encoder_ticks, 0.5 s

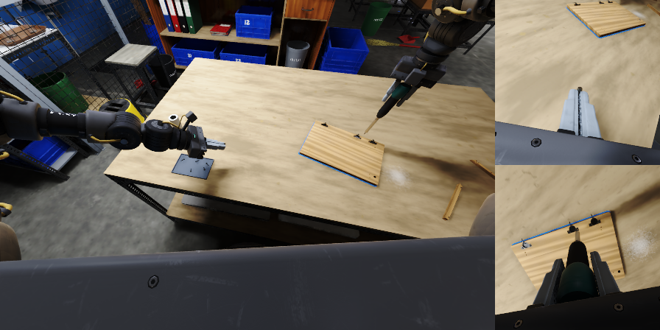R joints 119 37 -142 53 -77 38 -41, 599 -535 213, 0 0 -100, -63 -78 0, 36. L joints 94 41 -126 113 0 0 -101, 515 74 99, 22 -82 -53, -97 -26 1, 2. Torso joints 650. Base. Camera 120 -3 572, 54 -3 -84, -5 -100 0
3401,2469,434,2656,1175,2477,1586,36,3119,2509,613,3338,2045,2047,897,2,650,0,0,2048

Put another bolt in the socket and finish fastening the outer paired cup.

3392,2477,444,2667,1184,2464,1597,0,3118,2510,613,3338,2046,2047,896,0,650,0,0,2048
